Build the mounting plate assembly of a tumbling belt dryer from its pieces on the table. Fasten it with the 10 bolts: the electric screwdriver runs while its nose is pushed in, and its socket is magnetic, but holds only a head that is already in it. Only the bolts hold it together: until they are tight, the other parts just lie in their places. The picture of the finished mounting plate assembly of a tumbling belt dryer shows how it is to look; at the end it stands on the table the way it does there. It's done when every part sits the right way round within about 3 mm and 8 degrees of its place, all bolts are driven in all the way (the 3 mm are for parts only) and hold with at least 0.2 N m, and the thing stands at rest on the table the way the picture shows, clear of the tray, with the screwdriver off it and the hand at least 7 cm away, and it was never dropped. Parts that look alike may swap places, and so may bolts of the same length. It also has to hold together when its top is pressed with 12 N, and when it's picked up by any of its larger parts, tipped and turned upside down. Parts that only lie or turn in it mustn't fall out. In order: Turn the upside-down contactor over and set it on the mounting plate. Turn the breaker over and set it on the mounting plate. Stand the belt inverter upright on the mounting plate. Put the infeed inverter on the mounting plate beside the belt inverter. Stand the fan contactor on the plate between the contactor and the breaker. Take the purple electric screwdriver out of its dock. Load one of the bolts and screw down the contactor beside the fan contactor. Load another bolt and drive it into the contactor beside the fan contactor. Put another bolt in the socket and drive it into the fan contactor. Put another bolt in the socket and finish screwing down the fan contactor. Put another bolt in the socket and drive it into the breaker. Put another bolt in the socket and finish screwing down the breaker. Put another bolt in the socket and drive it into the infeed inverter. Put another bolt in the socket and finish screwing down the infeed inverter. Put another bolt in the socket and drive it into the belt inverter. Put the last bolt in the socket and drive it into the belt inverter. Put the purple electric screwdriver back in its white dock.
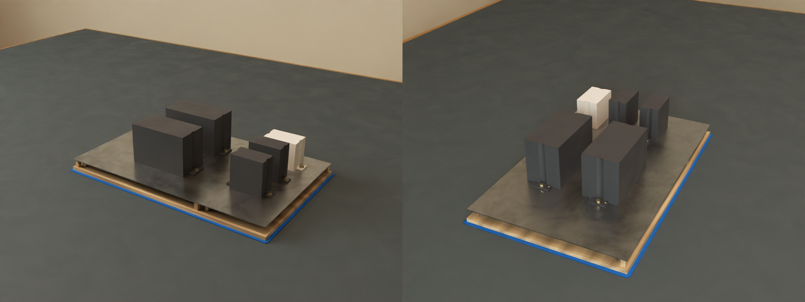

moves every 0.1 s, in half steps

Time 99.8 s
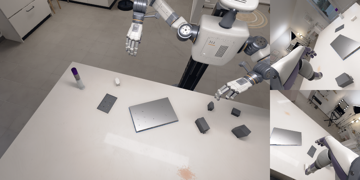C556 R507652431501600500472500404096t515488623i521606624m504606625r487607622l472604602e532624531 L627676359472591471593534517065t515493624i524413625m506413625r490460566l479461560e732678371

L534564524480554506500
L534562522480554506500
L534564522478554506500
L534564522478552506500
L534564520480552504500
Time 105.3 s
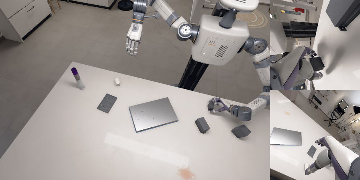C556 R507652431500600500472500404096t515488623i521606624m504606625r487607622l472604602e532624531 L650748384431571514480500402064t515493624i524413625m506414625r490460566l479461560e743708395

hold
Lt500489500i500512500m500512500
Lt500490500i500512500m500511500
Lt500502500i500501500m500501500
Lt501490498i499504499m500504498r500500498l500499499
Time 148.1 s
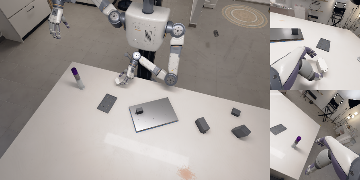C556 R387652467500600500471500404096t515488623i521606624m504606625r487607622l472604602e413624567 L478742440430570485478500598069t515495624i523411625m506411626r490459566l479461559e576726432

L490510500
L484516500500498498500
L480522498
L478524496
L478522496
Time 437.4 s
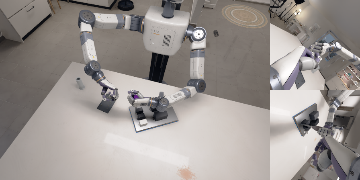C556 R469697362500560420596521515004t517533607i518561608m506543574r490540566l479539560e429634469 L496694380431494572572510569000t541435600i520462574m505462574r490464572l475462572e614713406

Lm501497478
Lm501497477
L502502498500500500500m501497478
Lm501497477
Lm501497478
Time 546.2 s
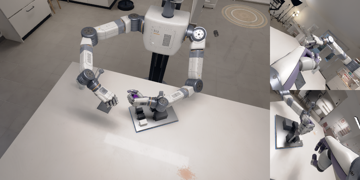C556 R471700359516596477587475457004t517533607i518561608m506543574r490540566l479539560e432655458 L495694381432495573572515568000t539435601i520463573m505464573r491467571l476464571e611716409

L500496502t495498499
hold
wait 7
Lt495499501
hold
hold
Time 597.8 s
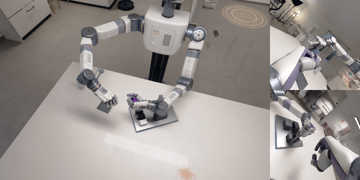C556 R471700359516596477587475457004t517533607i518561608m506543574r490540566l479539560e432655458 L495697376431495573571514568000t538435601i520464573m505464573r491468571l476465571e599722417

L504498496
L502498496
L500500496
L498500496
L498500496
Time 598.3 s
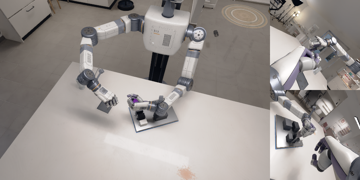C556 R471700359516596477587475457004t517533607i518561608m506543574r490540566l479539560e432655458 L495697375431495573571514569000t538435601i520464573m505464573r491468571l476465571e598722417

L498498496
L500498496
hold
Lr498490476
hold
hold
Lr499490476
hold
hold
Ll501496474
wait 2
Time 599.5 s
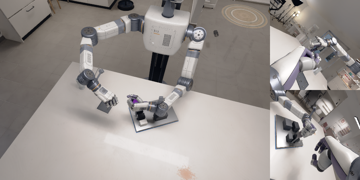C556 R471700359516596477587475457004t517533607i518561608m506543574r490540566l479539560e432655458 L495697374431495573571514568000t538435601i520464573m505464573r491468571l476465571e598721416

hold
hold
Ll502496474
hold
hold
hold
hold
Ll503496474
hold
hold
Lr500490476
hold
hold
Lr499490476l502496474
hold
hold
hold
Li500494479
hold
hold
hold
hold
Li501494479
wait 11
Lr498490476
hold
hold
Lr499490476
hold
hold
hold
hold
hold
hold
hold
Lt495498499
hold
hold
hold
hold
hold
Lt496499500
Lr500490476
hold
hold
hold
Lr499490476l501496474
hold
hold
hold
Ll502496474
hold
Lt496499501
hold
hold
hold
Ll503496474
hold
Lt496498499
hold
hold
Ll502496474
hold
hold
hold
L498498502
L496498502m500495478r498490476
L494498504e502498496
L496498506
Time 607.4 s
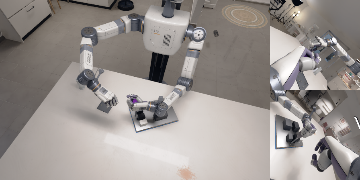C556 R471700359516596477587475457004t517533607i518561608m506543574r490540566l479539560e432655458 L494697374431495573571514568000t538435601i520464573m505464573r491468571l476465571e598721416

L498498506r499490476
L498498506
L496498504
hold
L496498500
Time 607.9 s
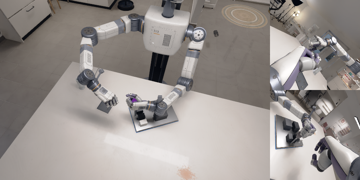C556 R471700359516596477587475457004t517533607i518561608m506543574r490540566l479539560e432655458 L493697375431495573571514568000t538435601i520464572m505464573r491468571l476465571e598721416

L494498498
L494498498
L494498498
L494498498
L494496496
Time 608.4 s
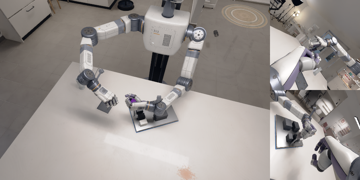C556 R471700359516596477587475457004t517533607i518561608m506543574r490540566l479539560e432655458 L492697375431495573571514568000t538435601i520464572m505464573r491468571l476465571e596721416

L496498496
L496498496
L496498496
hold
L498494500
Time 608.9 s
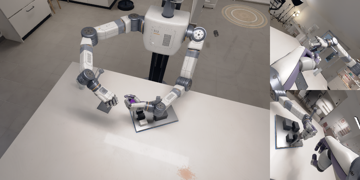C556 R471700359516596477587475457004t517533607i518561608m506543574r490540566l479539560e432655458 L491697374432495573572514568000t538435601i520464572m505464573r491468571l476465571e595720415

L500494502r500490476
L502492502
L502492502
L500492502
L498492502
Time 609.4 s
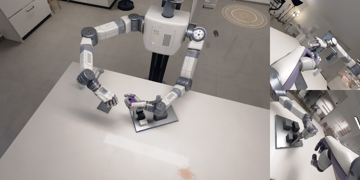C556 R471700359516596477587475457004t517533607i518561608m506543574r490540566l479539560e432655458 L491695374431495573571514568000t538435601i520464572m505464573r491468571l476465571e595720415

L500492502r499490476
L500492504
L502492504
hold
hold
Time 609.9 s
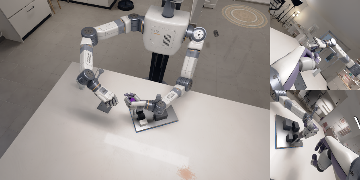C556 R471700359516596477587475457004t517533607i518561608m506543574r490540566l479539560e432655458 L491693375431495573571514568000t538435601i520464572m505464573r491468571l476465571e596720415

L500498500
hold
hold
Li501494479
Lm501495478
hold
hold
hold
hold
Lm500495478
hold
hold
hold
Lr498490476
hold
hold
hold
Lt496498500r499490476
hold
Ll501496474
hold
hold
hold
Ll502496474
hold
hold
hold
hold
hold
Ll503496474
Lr500490476
hold
hold
hold
hold
Lr499490476
Ll502496474
hold
hold
hold
Lt496497499
hold
hold
hold
Lt496498499
hold
hold
Li500494479
hold
hold
Lr498490476
hold
hold
Li501494479
Lr499490476
hold
hold
hold
Lt496499500
hold
hold
hold
hold
hold
hold
hold
Lr500490476
hold
hold
hold
hold
Lr499490476
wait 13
Lt496499501
hold
hold
Lr498490476
hold
Lt495498499
hold
Lr499490476
hold
Lt496498500
hold
hold
Ll501496474
hold
hold
Lt496498499
Ll502496474
hold
hold
Lr500490476
hold
Ll503496474
hold
hold
Lr499490476
hold
hold
hold
hold
Ll502496474
hold
hold
hold
hold
hold
hold
hold
hold
L500496500
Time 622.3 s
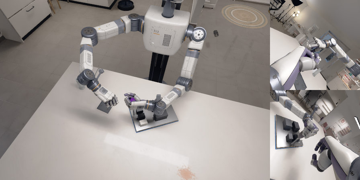C556 R471700359516596477587475457004t517533607i518561608m506543574r490540566l479539560e432655458 L491693375431495573571514568000t538435601i520464572m505465573r491469571l476466571e596720415

L500490500
L500480500
L500464498r498490476
L500448498
L500438498
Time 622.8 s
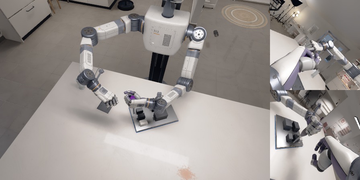C556 R471700359516596477587475457004t517533607i518561608m506543574r490540566l479539560e432655458 L491685374431495573571514568000t538435601i520464572m505465573r491469571l476466571e596718413

L506436500
L522444504498500500500r499490476e524486480
R502502500 L542454509
R508508500502504502500 L566468513496500500500e564500493
R516518500506510504500 L584476517t496499500
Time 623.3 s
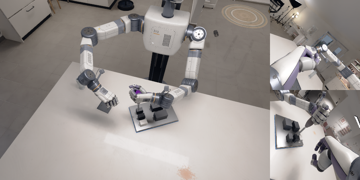C556 R472702359515596478586476455004t517533607i518561608m506543574r490540566l479539560e432655458 L501674376431496572571516569000t538435601i520464572m505465573r491469571l476466571e603715409

R528532502510518508500 L594486521496500500500i501494479e586512511
R540548503514524512500 L594488521
R550562503518532514500 L592490521496502502500
R558570503518536514500e526460468 L580492519
R562574503516540512500 L560494513
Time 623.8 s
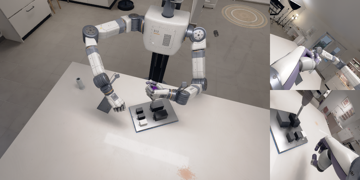C556 R483716360500600490573493432004t517533607i518561608m506543574r490540566l479539560e435649454 L523671381431496572571518568000t538435601i520464572m505465573r491469571l476466571e623718413

R558568503510540510500 L538494508
R548558503504536506500e555440455 L518498504
R538548502502532502500
R534544502500528502500 Lr500490476
R530540502500524502500e587438451
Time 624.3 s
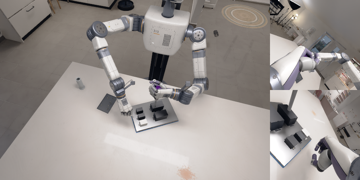C556 R494730361494600494551498414004t517533607i518561608m506543574r490540566l479539560e449635442 L526671381432496573571518568000t538435601i520464572m505465573r491469571l476466571e626719415

R524532502500520502500e560470465
R522530504500518500500 L500498502498500498500
R520530502498518500500 L498498502t496498500
R518528498498518502500 Lr499490476
R520532498498518502500e476570500
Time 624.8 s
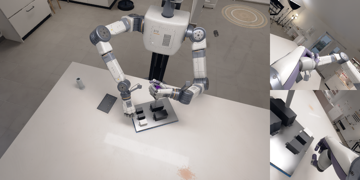C556 R499738361492600495537499407004t517533607i518561608m506543574r490540566l479539560e454638438 L526671381432497573571518568000t538435601i520464572m505465573r491469571l476466571e626719415

R524540500498520502500
R518536502498516500500e482572500
R512522502498510500500 Le504498500
R502512502
R502506502
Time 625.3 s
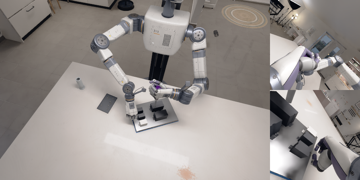C556 R502745362491599495528498404004t517533607i518561608m506543574r490540566l479539560e451652437 L526671381432497573571518568000t538435601i520464572m505465573r491469571l476466571e627719415

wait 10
Lr498490476
hold
hold
hold
Lr499490476
Rt500497500i499502500 Lt496498499
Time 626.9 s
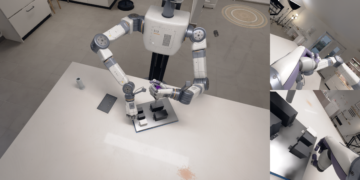C556 R502744361491599495528498404004t517533607i518561608m506543574r490540566l479539560e451652437 L526671381432497573571518568000t538435601i520464572m505465573r491469571l476466571e627719414

R500506502
R500514502i500502500
R502524502
R502526500
R502524500
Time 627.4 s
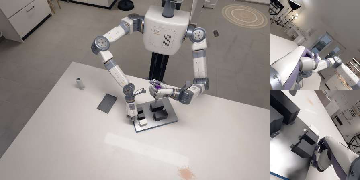C556 R503749362491599495528498404008t517530607i518563608m506543574r490540566l479539560e451655437 L526671381432497573571518568000t538435601i520464572m505465573r491469571l476466571e627719414

R500518500
R500514500
R500510500
R500508502
hold
Lr500490476
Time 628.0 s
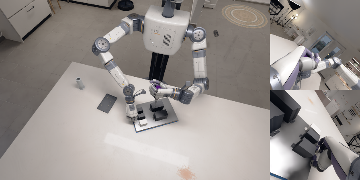C556 R503751362491599495528497404008t517530606i518563607m506543574r490540566l479539560e452658437 L526671382432497573571518568000t538435601i519464572m505465573r491469571l476466571e627719414

hold
Rt501500501i499500501
hold
Ri499501501
Lr499490476
Li500494479
hold
Rt501501500i500500501
R500510500t501503499i500498499m500500499r500500499l500500499 Ll501496474
Rt501506498i501495498m500500497r500500497l500500497
Rt501506498i501494498l501500497 Lt496499500
Rt501505499m500500497r500500497
Rm500500497r500500497l501501498 Ll502495474
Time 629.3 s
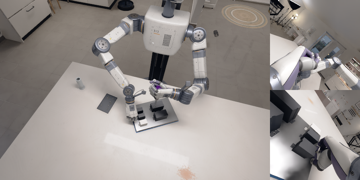C556 R503751361491599495528497404000t518537604i519559605m506543570r490540562l479539556e452658437 L526671381432497573571518568000t538435601i519464572m505465573r491469571l476466571e627719414

Rt500502500m500500497l500500498 Li501494479
Rt500502500i500497500m500500497r500500497l500500498
Rm500500497l500500498
R500506502t500502499i500497500m500500497r500501497l500501498
Rt500502499i500497500m500500497l500501498
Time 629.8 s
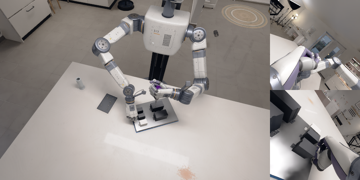C556 R503751361491599495528497404000t518539604i519557605m506543565r490541558l479540553e452658437 L526671381432497573571518568000t538435601i520464572m505465573r491469571l476466571e627719414

Ri500497500r500501498l500501498
Rt500502500i500497500m500501498r500501498 Ll502495474
Rt500501501i500498501l500501499
Rt500501500i500497500m500501499r500501499
Rt500502500i500497500r500502499
Ri500496500
Rt500501500i500498500
Rt500502500i500497500 Lr498490476
Ri500496499
Rt500502499
Rt500502499
Lr499490476
hold
R500506504 Lt495499501
Ri501496499
R500504504
R498502504 Lt496498500
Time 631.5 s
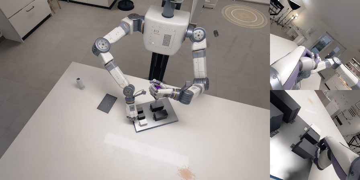C556 R503751361491599495528497404000t518542604i519554606m506545563r490543556l478542551e452658437 L526671381432497573571518568000t538435602i520464572m505465573r491469571l476466571e627719414

Rt500503499
R498500502i500496499
R500496502
R500494502
R500492500t501504498i501496499 Lt496498499r500490476
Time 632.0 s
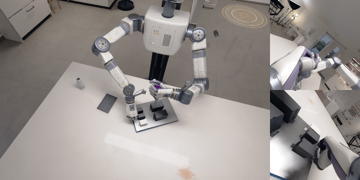C556 R503750361491599495528498404000t518542605i519553606m507545563r490543556l478542551e452657437 L526671381432497573571518568000t538435602i520464572m505465573r491469571l476466571e627719414

R500494500
hold
Ri500496498 Lt496498499
Rt500505498
hold
Lr499490476
R500498500
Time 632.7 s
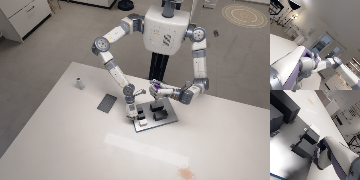C556 R503750361491599495528498404000t517542606i519552607m507545563r490543556l478542551e452657437 L526671381432497573571518568000t538435601i520464572m505465573r491469571l476466571e627719414

R500490500t501504498i501497499
R500482500t501503498
R500478502t501503499r499500501
R500480502i500498499m500500501l500500501
R500488502t500502499m500500502r500499501
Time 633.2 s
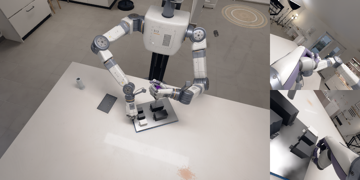C556 R503746361491599495528498404000t518542606i520553607m507545563r490543556l478542551e451654437 L526671381432497573571518568000t538435601i520464572m505465573r491469571l476466571e627719414

R500494500m500500502r500499501l501499501
Rm500500502r500499502l501499501
Rl501499501
Rm500500501l500500501
Rm500500501
Ri500498499l500500501
Rr500500501
hold
Rm500500501
Lt496498500
hold
Lr498490476
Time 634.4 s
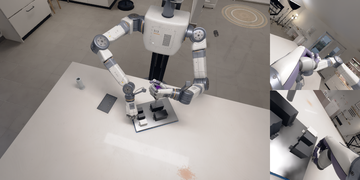C556 R503745361491599495528498404000t518542606i519553607m507544567r490542560l478541554e451653438 L526671381432497573571518568000t538435601i520464572m505465573r491469571l476466571e627719414

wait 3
Lr499490476
R500498500
R502492502t500500499i500500499m500500502r500499501l501500501
R502482502t500495500i499504500m500501503r500500502l500500503
R500470502t500492500i499507500m500499506r500500502l501499505e500472502
R498462502t500493501r500500502l500499504
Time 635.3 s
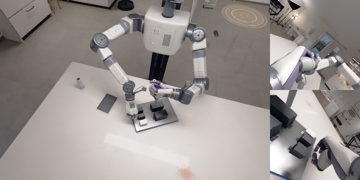C556 R503741362491599495528498404000t518536606i518558607m507544572r490542562l479540558e451651438 L526671381432497573571518568000t538435602i520464572m505465573r491469571l476466571e627719414

R500464502m500499504r500500502
R502476502r500500502
R502486500r500500502
hold
Rr500499501 Lr500490476
Rr500499501
hold
Rr500500501
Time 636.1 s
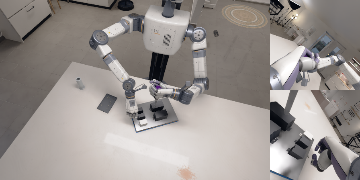C556 R503737362491599495528498404004t517533607i518560607m507543574r490540566l478539559e450646439 L526671381432497573571518568000t538435602i520464572m505465573r491469571l476466571e627719415

Rr500500501
hold
Lt496498499r499490476
hold
hold
hold
hold
hold
hold
hold
hold
hold
hold
hold
hold
hold
hold
Lr498490476
Lm500495478
hold
hold
hold
Lr499490476
hold
hold
hold
hold
hold
hold
Lt496498500
hold
hold
Lr500490476
hold
hold
hold
hold
hold
Lr499490476
hold
hold
hold
hold
hold
hold
hold
hold
Lt496497499i501494479
hold
hold
hold
hold
hold
hold
hold
Lr498490476
hold
hold
hold
hold
hold
Lr499490476
hold
hold
hold
hold
hold
hold
hold
hold
Lr500489476
hold
hold
hold
hold
hold
Lr499490476
hold
hold
hold
Lt496498498
hold
hold
Lr498490476
Lt496498500
hold
Lt496498501
hold
Lt496498500
hold
Lr499489476
hold
hold
hold
hold
hold
hold
hold
Lm501494478
hold
Lr499489476
hold
hold
hold
Lm500494478
hold
hold
Li500494480
Ll501495474
Lt496497499
hold
hold
Ll502495474
hold
hold
hold
hold
hold
hold
Li501494479
hold
hold
hold
hold
hold
hold
hold
hold
Lt496498498l502495474
Lm500494478
Lt496498499
hold
hold
hold
hold
hold
Lt496498500
hold
hold
Lt496498500
hold
hold
hold
hold
hold
hold
hold
hold
hold
hold
hold
hold
hold
hold
hold
hold
hold
hold
hold
hold
hold
hold
hold
hold
Lt496497499
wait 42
Lt495498499
hold
hold
hold
hold
Lt496498500
hold
hold
hold
hold
hold
hold
hold
hold
Lt496498499
hold
R498500500
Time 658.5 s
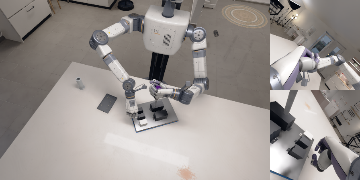C556 R503737362491599495528498404004t517533607i518560607m507543574r490540566l478539559e450646439 L526671381432497573571518568000t538435601i520464572m505465572r491469571l476466571e627719415

R492502504500506500500
R484504508500514500500
R470506516500524500500
R458506521500532500500
R446508525500542500500e478508520
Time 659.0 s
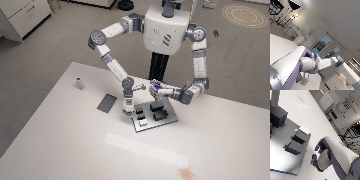C556 R496738365490599497510498401004t517533607i518560607m507543574r490540566l478539559e447649441 L526671381432497573571518568000t538435601i520464572m505465572r491469571l476466571e627719415

R442508529502548500500
R438510529502552500500
R438510529502552500500 Lt497498500
R438512533502554500500
R440512533500552500500e488508512
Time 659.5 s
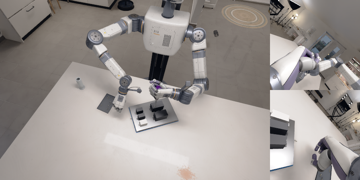C556 R480741373491600503465499407004t517533607i518560607m507543574r490540566l478539559e441652446 L526671381431497573571518568000t539435601i520464572m505465572r491469571l476466571e627719414

R438514533500552502500 Lt496498500
R438514531502552502500
R438512529502554500500
R436512529502552500500e490508510
R440514529502548500500
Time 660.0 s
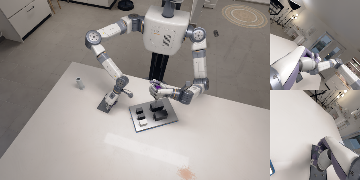C556 R464744381493599507427500432004t517533607i518560607m507543574r490540566l478539559e438654449 L526671381432497573571518568000t539435602i520464572m505465572r491469571l476466571e627719414

R448514529502544500500
R460518525502534500500
R470516516500526500500
R484516510500516500500
R492510506 Lt496497499
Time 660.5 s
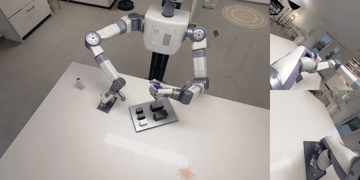C556 R456748386496599509412501452004t517533607i518560607m507543574r490540566l478539559e437658451 L526671381432497573571518568000t539435602i520464572m505465572r491469571l476466571e627718415

R498504502
hold
hold
Ll501494473
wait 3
Ll502495474
Ll501493474
Ll501494473
Lt495497498l502495474
Ll501494473
Ll502495475
Ll502495474
Lt496498500l501494473
Ll502495474
Ll501494473
Ll502494475
Ll502495474
R500502500t500497500i500503500 Ll501494473
R500510500 Ll502495474
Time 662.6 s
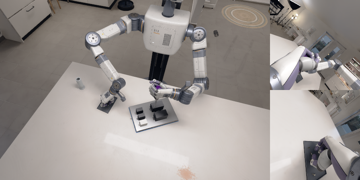C556 R456749386495599509412500452006t517532607i518562607m507543574r490540566l478539559e437658451 L526671381432497573571518568000t538435601i520464572m505465572r491469571l476466571e627718415

R500518500t500498500 Ll501493474
R500524500 Ll502494475
R500524500500498500500 Ll502495474
R500522500 Ll501494473
R500518500 Ll502495474
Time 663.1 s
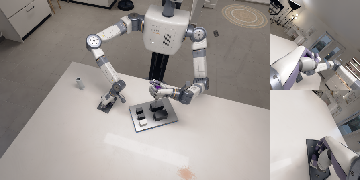C556 R456754386495599509413501451008t517531607i518563608m507543574r490540566l478539559e438661450 L526671381432497573571518568000t538435601i520464572m505465572r491469571l476466571e627718415

R500512500 Lt496498500l501494473
R500508500 Ll502495475
Ri499501501 Ll501493474
R500508502 Ll501494475
Ri499501502 Ll502495474
Ll501494473
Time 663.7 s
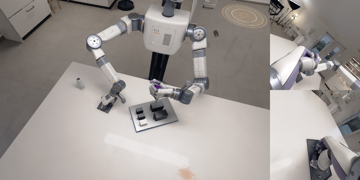C556 R456755386495600509413500451008t517531606i518563607m507543574r490540566l478539559e438662450 L526671382432497573571518568000t538435601i520464572m505465572r491469571l476466571e627718415

Ll502495474
Rt501499500 Lt496498499l501494473
Ll502495474
Ri499502502 Ll501494473
R500508502i499502503 Ll502495474
Rt500502501i499500503 Ll501494473
Rt500502500i500500501 Ll502495475
Rt500504498i501497499m500500498r500500498l501500499 Ll501493474
R500510502t500506497i501494498m500500497r500500497l501500497 Ll502494475
R500508502502500500500m500500497r500500497 Ll502495474
Rm500500497r500500497l501500497 Ll501494473
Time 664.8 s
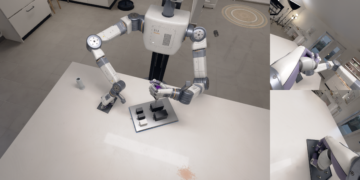C556 R456755386495599509413500451000t518536604i519557605m507543571r490540563l479539557e438662450 L526671381432497573571518568000t538435601i520464572m505465572r491469571l476466571e627718415

R502506502t500503500i500498500m500500497r500500497l500500498 Ll502495474
R500500500500500500500m500500497r500500497l500500498 Ll501494473
Rt500502500i500498501m500500497r500500497l500500498 Ll502495474
Rt500502500i500498501m500500497r500501497l500501498 Ll501494473
Rm500500497r500501497l500501498 Ll502495474
